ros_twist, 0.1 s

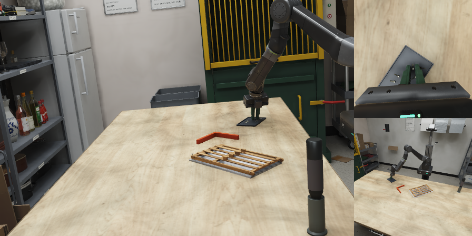R 470 -515 780, 7 -33 -94, -98 -21 0, 11. Base. Camera 612 1558 1312, 11 -97 -24, -99 -9 -11

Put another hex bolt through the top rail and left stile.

twist: {linear: {x: 0.000, y: 0.000, z: -0.010}, angular: {x: 0.00, y: 0.00, z: 0.00}}
gripper: {position: 0.011}
cmd_vel: {linear: {x: 0.000, y: 0.000}, angular: {z: 0.00}}
